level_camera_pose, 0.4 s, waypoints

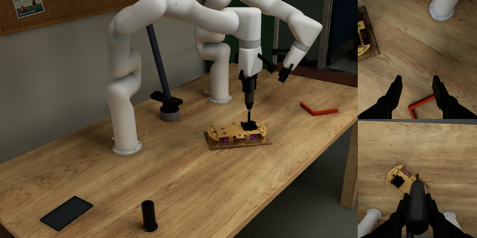R 237 519 1339, 1 100 1, -65 2 -76, 33. L 461 625 1711, -44 89 10, 23 0 97, 60. Camera 815, -3 44 90, 100 6 0
R559630585501600501435502424033 L615656678456589510523500597060

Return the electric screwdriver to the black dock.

R534628557501600501434501425000
